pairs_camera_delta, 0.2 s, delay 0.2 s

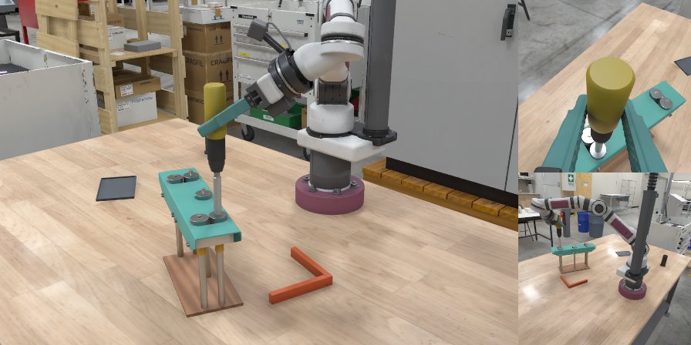R -74 -75 918, -78 44 45, 30 -36 88, 35. Camera 600, -2 -93 -36

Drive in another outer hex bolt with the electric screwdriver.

position x=-1 y=+4 z=+2 rotation rx=+0.3 ry=+0.3 rz=-0.3 grip=-10
